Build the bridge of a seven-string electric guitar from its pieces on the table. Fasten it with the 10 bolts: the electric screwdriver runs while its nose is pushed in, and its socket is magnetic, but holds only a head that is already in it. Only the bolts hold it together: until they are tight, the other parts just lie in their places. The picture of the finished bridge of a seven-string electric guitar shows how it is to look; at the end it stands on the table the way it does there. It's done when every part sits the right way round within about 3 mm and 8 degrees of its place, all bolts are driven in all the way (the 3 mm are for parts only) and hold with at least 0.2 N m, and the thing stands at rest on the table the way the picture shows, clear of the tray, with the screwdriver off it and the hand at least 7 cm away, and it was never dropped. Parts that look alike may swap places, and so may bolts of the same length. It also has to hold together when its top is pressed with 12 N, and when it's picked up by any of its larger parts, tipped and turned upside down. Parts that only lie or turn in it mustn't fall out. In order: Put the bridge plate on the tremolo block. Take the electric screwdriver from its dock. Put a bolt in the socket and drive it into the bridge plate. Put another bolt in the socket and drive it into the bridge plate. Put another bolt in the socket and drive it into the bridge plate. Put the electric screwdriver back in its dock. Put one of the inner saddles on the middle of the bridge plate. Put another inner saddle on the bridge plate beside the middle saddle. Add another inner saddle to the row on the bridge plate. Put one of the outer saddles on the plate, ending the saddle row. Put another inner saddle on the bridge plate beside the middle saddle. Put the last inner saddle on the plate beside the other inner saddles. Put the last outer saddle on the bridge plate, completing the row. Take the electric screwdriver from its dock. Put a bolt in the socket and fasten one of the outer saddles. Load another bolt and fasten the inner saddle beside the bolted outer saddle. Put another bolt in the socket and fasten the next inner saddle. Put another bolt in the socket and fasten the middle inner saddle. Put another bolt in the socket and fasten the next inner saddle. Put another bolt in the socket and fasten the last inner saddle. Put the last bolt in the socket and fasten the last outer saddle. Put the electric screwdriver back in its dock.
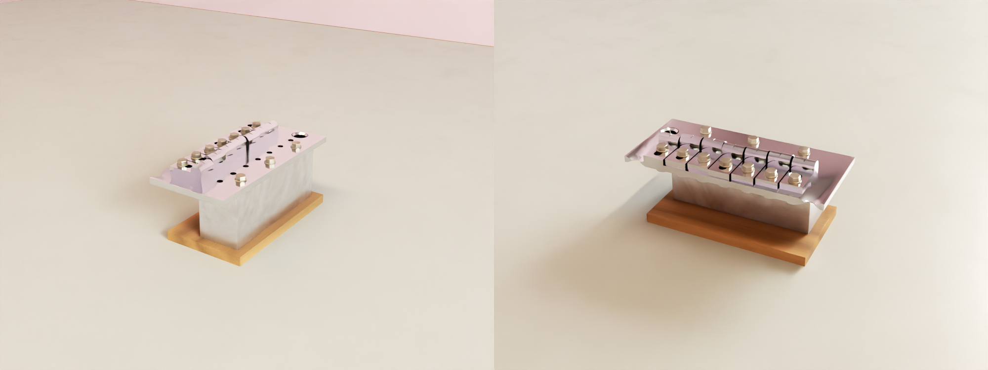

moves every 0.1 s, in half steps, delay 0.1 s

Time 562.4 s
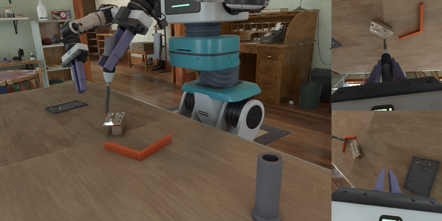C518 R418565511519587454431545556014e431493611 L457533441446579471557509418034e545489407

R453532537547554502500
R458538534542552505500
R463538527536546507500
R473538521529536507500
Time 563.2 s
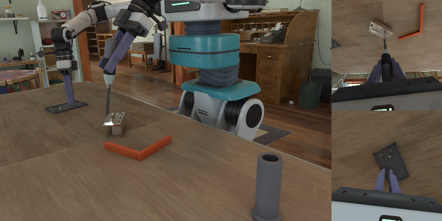C518 R402580522500600499481501598014e425491592 L457534441446579471557509418034e546489407

R500504500
hold
L500498500
hold
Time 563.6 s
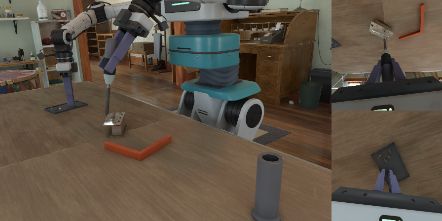C518 R401581523500600500483500599014e425491591 L457534441445578471557510418034e546489407

hold
hold
hold
hold
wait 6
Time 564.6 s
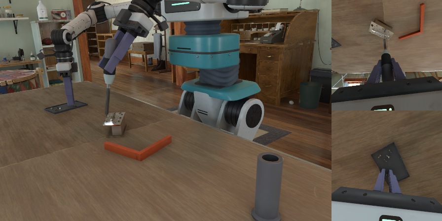C518 R401581523500600500483500599014e425491591 L457534441445578471557510418034e546489407

hold
hold
hold
hold
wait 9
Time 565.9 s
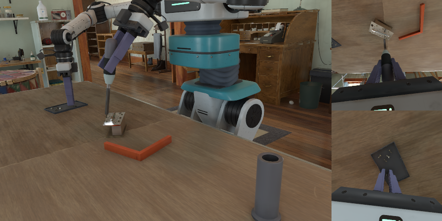C518 R401581523500600500483500599014e425491591 L457534441445578471557510418034e546489407

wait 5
R500500500500500500497
R498502501 L498502501
R498504501500498500507 L498504501
R498506501 L498506501499500498500
R499508503500496500500 L501506502
R499508503 L501506502
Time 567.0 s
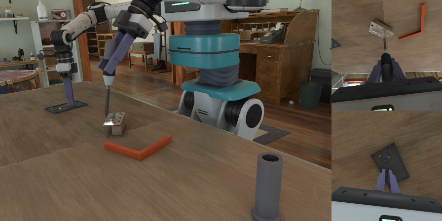C518 R401582523500600500482500598011e425491591 L457535441446579471557509418034e545490407

R499508503 L503506501
R500508500
R500506500499500498489 L504502499
L504504499
